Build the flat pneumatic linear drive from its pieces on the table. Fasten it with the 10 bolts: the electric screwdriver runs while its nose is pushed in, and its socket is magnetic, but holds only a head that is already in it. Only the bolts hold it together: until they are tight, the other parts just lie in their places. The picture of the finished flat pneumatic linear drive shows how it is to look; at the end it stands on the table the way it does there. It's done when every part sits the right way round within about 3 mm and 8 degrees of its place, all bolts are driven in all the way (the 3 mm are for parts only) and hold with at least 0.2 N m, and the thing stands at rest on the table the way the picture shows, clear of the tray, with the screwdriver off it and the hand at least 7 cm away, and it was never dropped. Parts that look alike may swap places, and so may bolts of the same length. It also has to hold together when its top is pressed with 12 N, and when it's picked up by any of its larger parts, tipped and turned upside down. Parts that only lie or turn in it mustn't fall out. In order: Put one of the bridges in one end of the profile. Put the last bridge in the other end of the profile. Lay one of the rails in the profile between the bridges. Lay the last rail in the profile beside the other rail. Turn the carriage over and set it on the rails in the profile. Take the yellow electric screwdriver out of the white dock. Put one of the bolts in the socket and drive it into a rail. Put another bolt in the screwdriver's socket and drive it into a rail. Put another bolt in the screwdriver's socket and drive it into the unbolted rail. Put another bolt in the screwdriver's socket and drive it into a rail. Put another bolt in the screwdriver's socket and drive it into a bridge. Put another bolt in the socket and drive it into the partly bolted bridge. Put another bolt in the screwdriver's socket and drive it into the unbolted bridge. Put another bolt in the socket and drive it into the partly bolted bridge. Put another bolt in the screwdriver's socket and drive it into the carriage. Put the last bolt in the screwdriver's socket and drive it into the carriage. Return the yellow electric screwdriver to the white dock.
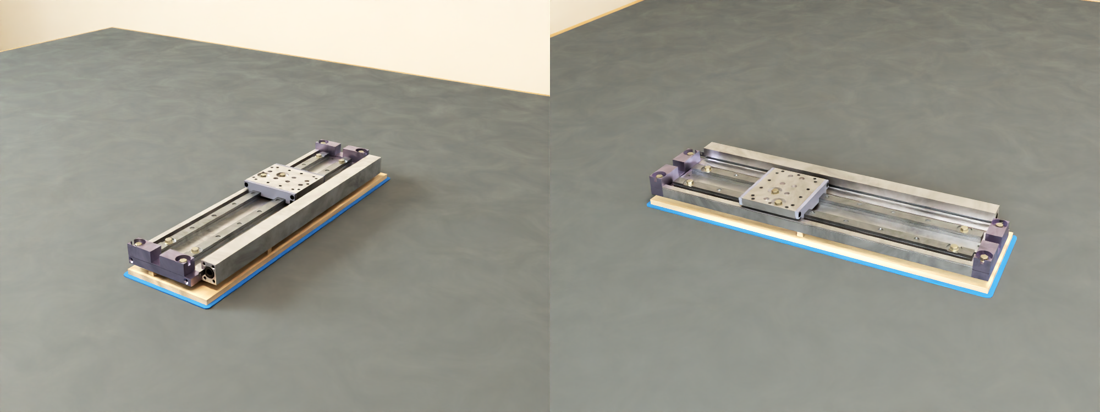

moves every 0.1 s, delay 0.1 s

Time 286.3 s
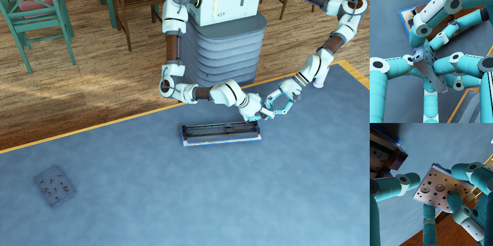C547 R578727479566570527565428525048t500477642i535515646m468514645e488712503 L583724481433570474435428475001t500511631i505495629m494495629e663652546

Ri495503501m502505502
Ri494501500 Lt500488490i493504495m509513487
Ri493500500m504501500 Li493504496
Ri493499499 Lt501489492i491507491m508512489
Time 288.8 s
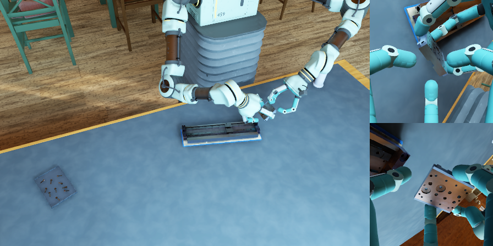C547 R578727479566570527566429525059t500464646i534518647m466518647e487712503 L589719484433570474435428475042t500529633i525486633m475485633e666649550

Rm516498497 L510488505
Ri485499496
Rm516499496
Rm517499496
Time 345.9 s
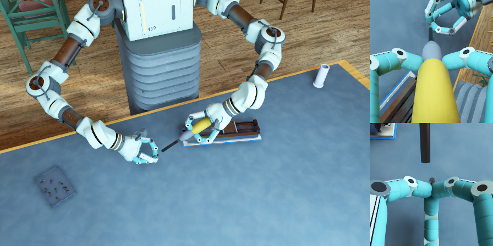C547 R473736431576564508478538410000t500492633i506504633m492505630e375685471 L506707437424564492436423493024t500523632i517491632m484492632e577661507

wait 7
Lm517509488
hold
R502497503
R505495505
R507493506
R509492506
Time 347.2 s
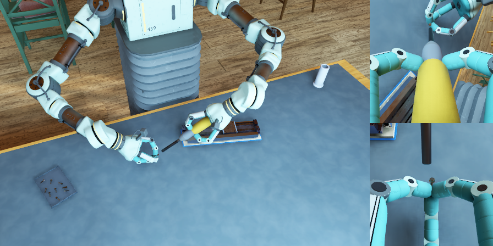C547 R474736432576564508478538410000t500492633i506504633m492505630e375685471 L506707437424564492436423493024t500523632i517491632m484491632e577661507

R508492505
R506494504
R503495502
R502496501
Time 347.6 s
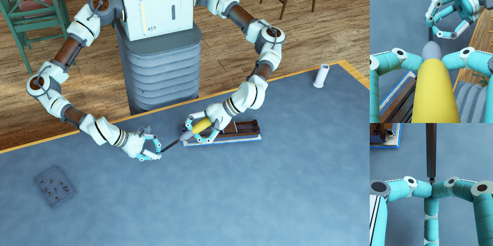C547 R477733433576564508478538410000t500492633i506504633m492505630e375684470 L506707437424564492436423493024t500523632i517491632m484491632e577661507

R502496501
R503498502
hold
R502499502
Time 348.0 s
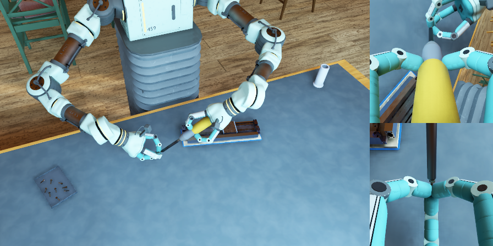C547 R477733433576564508478538410000t500492633i505504633m492505630e376684470 L507706437424564492436423493024t500523632i517491632m484491632e577661507

R502499502
R502499503 Lm516509488
R502498502499499503500
R501497502498498508500 L500498502
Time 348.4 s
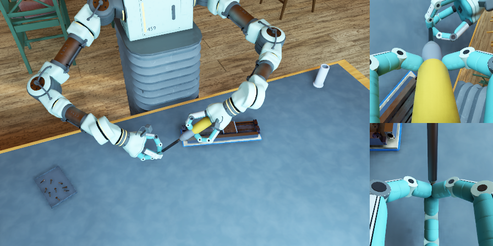C547 R478733433576564508478538410000t500492633i505504633m492505630e376685470 L507706437424564492436423493024t500523632i517491632m484491632e577661507

R501496500496497511500i495496496 L500498502504497501500
R501495500495497513500 L500498502509492501500
R501495500495497514500 L499498502516486502500
R500495501496497514500 L499497502520482502500e498494498
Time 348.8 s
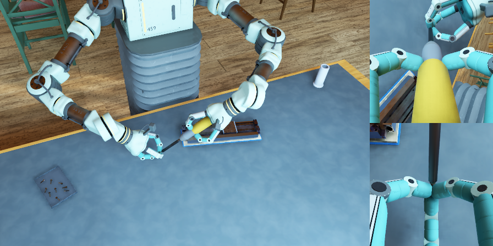C547 R478733433569572508477532408000t500493633i505505633m491505631e378681466 L507707437424564492437424487024t500523632i517491632m484491632e577661507

R500496501497498511500 L499497502524479503500
R500496501498499506500 L500496502525477503500
L500498502526476503500
L500497502526476503500
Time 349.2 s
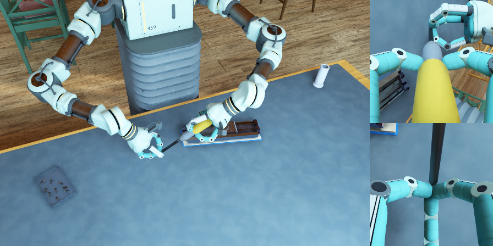C547 R477732433558581506475525406000t500493633i504505633m491505631e382676463 L506706437424564491447430451024t500523632i517491632m484491632e578659507

R500498501 L500497502527476503500
L500497502527477503500
R500498502 L500497502526477503500
L499497502526476503500
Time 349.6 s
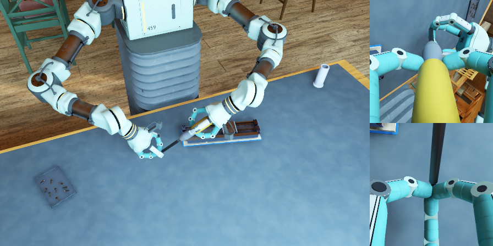C547 R477732433558582506475525406000t500493633i504505633m491505631e382676463 L506706437424565490469452418024t500523632i517491632m484491632e578657508

R501497502 L499497502526476503500
L500497502526476503500
L500498502526477503500
R502498501 L500498502525477503500
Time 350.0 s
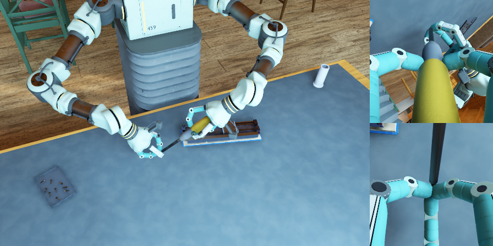C547 R477732433557582506475525406000t500493633i504505633m491505631e382675463 L506706437425565489498481402024t500523632i517491632m484491632e579655507

R502497501 L500498501524479502500e497491496
Re504499496 L500498501522480502500
R501497502 L499498502519483502500
R501495501 L499496502514487501500
